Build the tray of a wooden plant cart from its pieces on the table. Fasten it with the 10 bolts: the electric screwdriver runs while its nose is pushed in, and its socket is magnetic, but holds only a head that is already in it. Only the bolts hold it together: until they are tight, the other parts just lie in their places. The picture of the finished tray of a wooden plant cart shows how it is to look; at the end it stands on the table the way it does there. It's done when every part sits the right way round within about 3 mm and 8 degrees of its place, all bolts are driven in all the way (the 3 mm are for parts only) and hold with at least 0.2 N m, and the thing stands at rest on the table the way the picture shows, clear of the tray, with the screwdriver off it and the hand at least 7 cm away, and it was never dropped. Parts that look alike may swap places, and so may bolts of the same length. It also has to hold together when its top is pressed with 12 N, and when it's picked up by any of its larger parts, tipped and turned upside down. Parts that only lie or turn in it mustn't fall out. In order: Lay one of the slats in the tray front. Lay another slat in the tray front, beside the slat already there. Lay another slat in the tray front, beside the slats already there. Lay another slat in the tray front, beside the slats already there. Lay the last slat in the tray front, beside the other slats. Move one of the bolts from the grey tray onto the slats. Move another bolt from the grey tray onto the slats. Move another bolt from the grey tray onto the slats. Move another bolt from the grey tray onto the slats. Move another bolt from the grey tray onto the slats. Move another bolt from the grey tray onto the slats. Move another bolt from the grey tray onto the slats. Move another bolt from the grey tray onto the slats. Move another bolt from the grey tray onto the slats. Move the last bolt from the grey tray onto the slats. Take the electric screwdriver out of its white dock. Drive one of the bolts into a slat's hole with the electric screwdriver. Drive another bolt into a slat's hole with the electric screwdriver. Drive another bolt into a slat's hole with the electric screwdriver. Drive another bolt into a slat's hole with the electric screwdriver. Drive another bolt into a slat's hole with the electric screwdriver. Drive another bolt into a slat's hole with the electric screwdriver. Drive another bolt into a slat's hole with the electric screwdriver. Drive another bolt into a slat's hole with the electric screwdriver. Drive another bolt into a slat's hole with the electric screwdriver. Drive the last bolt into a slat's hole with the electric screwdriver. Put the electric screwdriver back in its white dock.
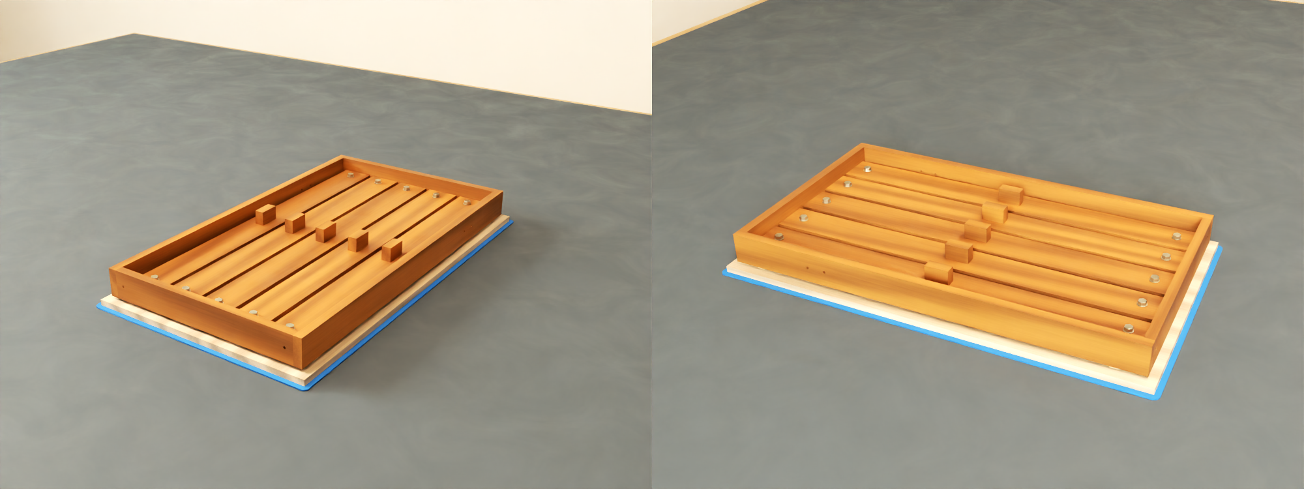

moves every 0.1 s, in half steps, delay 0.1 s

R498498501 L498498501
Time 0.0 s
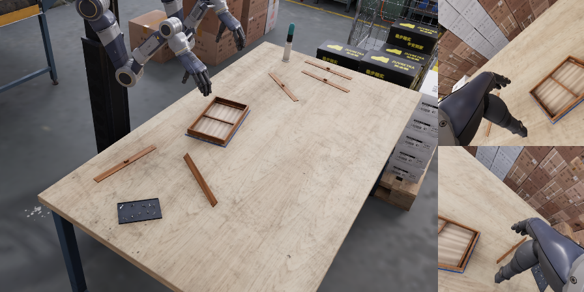C538 R490708602500600500583500445096t515488623i521606624m504606625r487607622l472604602e420715632 L522701686500600500417500555096t515512623i521394624m504394625r487393622l472396602e470717715

hold
R497500499
L497500499
hold
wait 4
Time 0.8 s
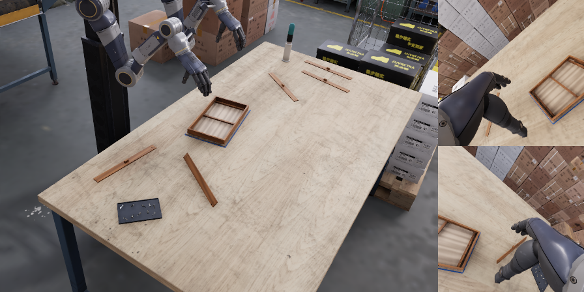C538 R490708602500600500583500445096t515488623i521606624m504606625r487607622l472604602e421715632 L522701686500600500417500555096t515512623i521394624m504394625r487393622l472396602e470717715

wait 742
B500502498
B499507493
B499515486
B499523479
B498530472
B498537466
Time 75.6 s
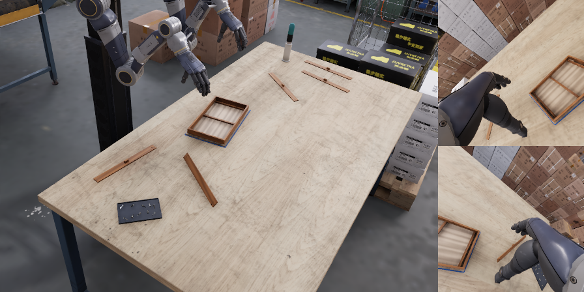C538 R489708603500600500581500442096t515488623i521606624m504606625r487607622l472604602e421715636 L525701686500600500419500558096t515512623i521394624m504394625r487393622l472396602e474717717

B498544460
B498550454
B498554450
B498558446
B498562443
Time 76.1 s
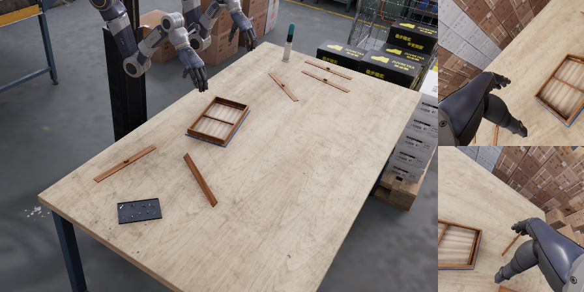C538 R488708611500600500571500429096t515488623i521606624m504606625r487607622l472604602e426715655 L537701688500600500429500571096t515512623i521394624m504394625r487393622l472396602e491717726

B498564440
B498565439
B498566438
B498566439
B498565440
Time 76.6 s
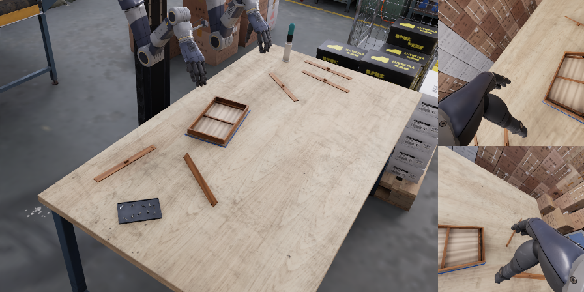C538 R489708623500600500553500415096t515488623i521606624m504606625r487607622l472604602e438715679 L553701686500600500447500585096t515512623i521394624m504394625r487393622l472396602e518717734

B498563442
B498559445
B498555449
B498550454
B498544459
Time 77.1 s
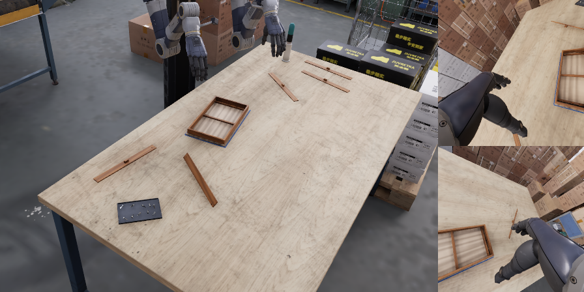C538 R492708634500600500533500406096t515488623i521606624m504606625r487607622l472604602e455715699 L569701682500600500467500594096t515512623i521394624m504394625r487393622l472396602e544717736

B498538464
B498531470
B498524478
B499517485
B499509492
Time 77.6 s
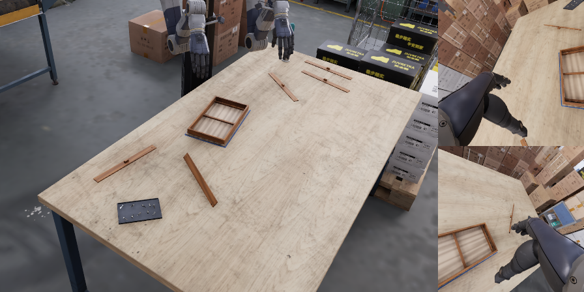C538 R495708639500600500521500402096t515488623i521606624m504606625r487607622l472604602e466715709 L577701677500600500479500598096t515512623i521394624m504394625r487393622l472396602e559717734

hold
hold
hold
hold
hold
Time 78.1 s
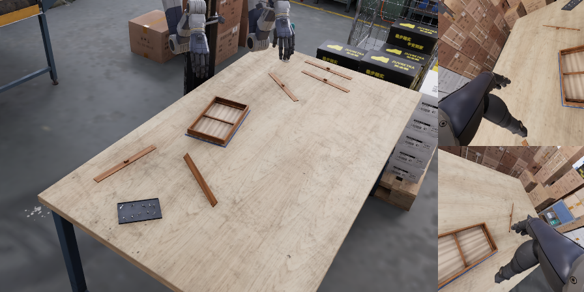C538 R495708640500600500520500402096t515488623i521606624m504606625r487607622l472604602e467715711 L577701676500600500480500598096t515512623i521394624m504394625r487393622l472396602e561717734

hold
hold
hold
hold
hold
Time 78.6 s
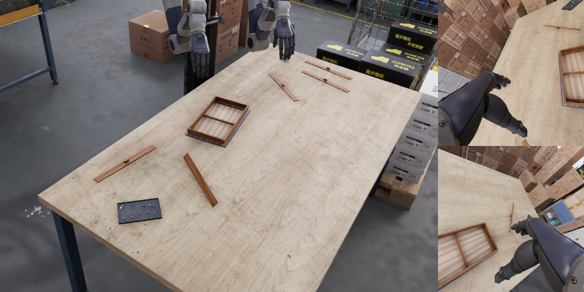C538 R495708640500600500520500402096t515488623i521606624m504606625r487607622l472604602e467715710 L578701677500600500480500598096t515512623i521394624m504394625r487393622l472396602e561717734

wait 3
R498504501 L498504501
R498518501e500518500 L498518501e500520500
R499536503e501538497 L499534503e502538496
R499548503e502550496 L499546503e503550493
R498548501e502552496 L498550501e502552496
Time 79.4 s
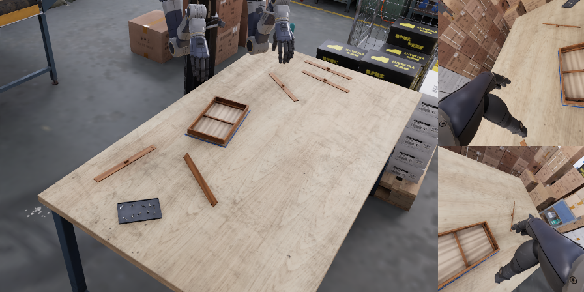C538 R495714640500600500520500402096t515488623i521606624m504606625r487607622l472604602e467719711 L578707677500600500480500598096t515512623i521394624m504394625r487393622l472396602e561722734

R499546503e502552496 L498548501e502552496
R498538504e504544495 L499538503e505544492
R497522502 L499522503e504530491
R498506501
hold
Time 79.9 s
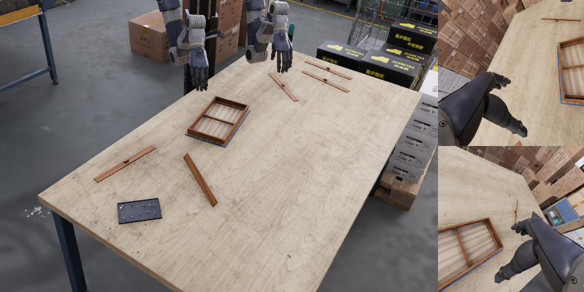C538 R495723640500600500520500402096t515488623i521606624m504606625r487607622l472604602e467730710 L578717676500600500480500598096t515512623i521394624m504394625r487393622l472396602e561733734

hold
hold
hold
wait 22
Li499500500m500508500r500502501
Li497500500m500530494r500525500l501510505
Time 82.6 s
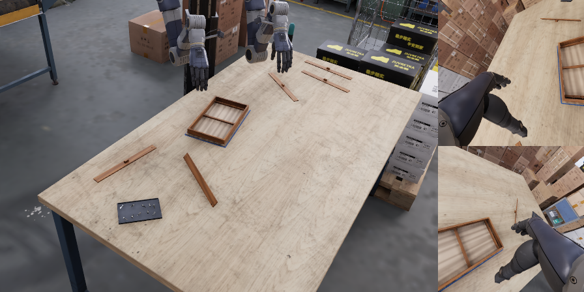C538 R495723640500600500520500402096t515488623i521606624m504606625r487607622l472604602e467730710 L578717676500600500480500598096t515512623i521394624m504394625r487393622l472396602e561733734

Li495500500m501553474r501555484l504540505
Li495500500m502552453r502560458l507562484
Lm502531457r502539446l506553457
Lm501510474r502514464l503526456
Lr501502487l500503472
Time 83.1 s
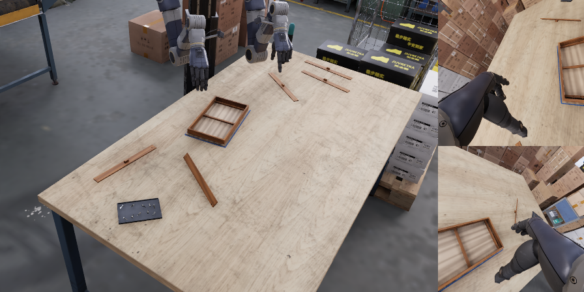C538 R495723640500600500520500402096t515488623i521606624m504606625r487607622l472604602e467730710 L578717677500600500480500598072t515512623i515395624m506456579r489459576l479462578e561733734

Lr500500498l500500493
Lr500500496l501499496
hold
Lr500500498l501500498
Lr500500499l500500499
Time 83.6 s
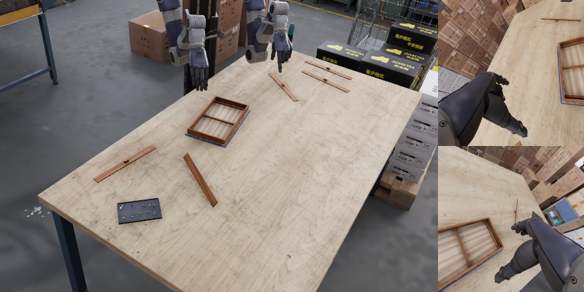C538 R495723640500600500520500402096t515488623i521606624m504606625r487607622l472604602e467730710 L578717676500600500480500598072t515512623i515395624m506456575r490460567l479461560e561733734

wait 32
Lt500498500i500504501
R488498503500502500500 L511498502t500490501i500516501
R473494505497506499500 L527496502500498500500t500488501i500517497
R453490511494512499500 L549492500500494500500t500487500i500514494
R435488513494516499500 L568490499500492500500t500488493i501513483
R420488515494520499500 L585490503500490500500t500487486i501511486
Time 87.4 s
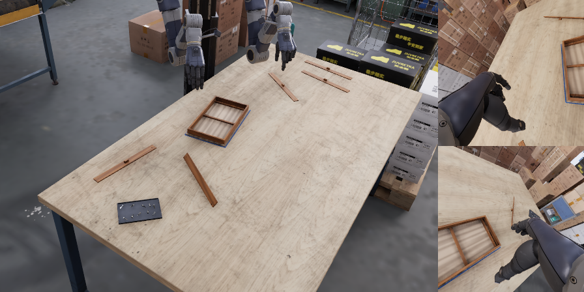C538 R489722641500600498515498401096t515488623i521606624m504606625r487607622l472604602e465731712 L584716676500600500478500598051t515500624i515413622m506456575r490460566l479461560e563732732

R409488517493520500500 L595490508499490498500t500488484i501510490
R405490518494520502500 L600490515499490498500t501489488i501509497
R405492518494520502500 L600490520500488500500t501488494i500505499
R405494518494520502500 L597494526500488500500t501490498i500505500
R405496518494520502500 L595496530499488498500t500498499i501505499m500500499r500500499
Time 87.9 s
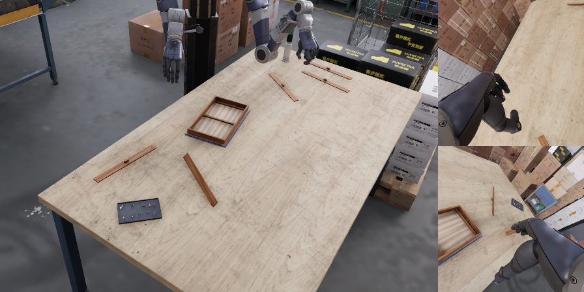C538 R465720645500600492496492400096t515488623i521606624m504606625r487607622l472604602e459734717 L610714679499600500469500595023t516481607i517429607m506456575r490460566l479461560e574728727

R405498518494518502500 L592498537499488498500t500494498i502512496m500500497r500500497l500500498
R403498519494518502500 L590498545499488498500t501486495i503518491l501500497
R403500519494520502500 L589500550499488498500t502481493i503517491m500500497r500500497
R403502519494520502500 L584502554501488497500t500503502i498491504m500500502r500500502l500500502
R402504517494520502500 L580508558502488499500t500510504i497485507r500500502l500500502
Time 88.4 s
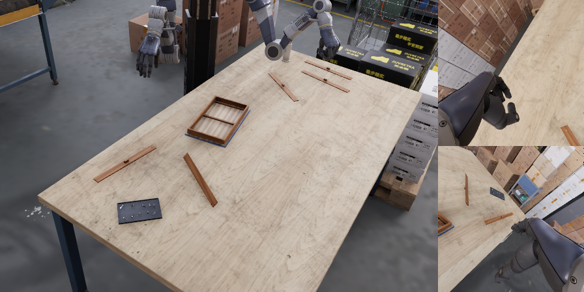C538 R439719649497599486478486403096t515488623i521606624m504606625r487607622l472604602e454736723 L636714689499600500459500591000t517464602i520447600m506456571r490460563l479461557e585723727

R404506516494520502500 L578512564500488500500i497485507
R405508518493520504500 L573516570499488498500l500500501
R405510518493520504500 L568518573501488497500r500500501
R413512515493520504500 L561520577501488497500
R425512512495520503500 L557524580499488498500
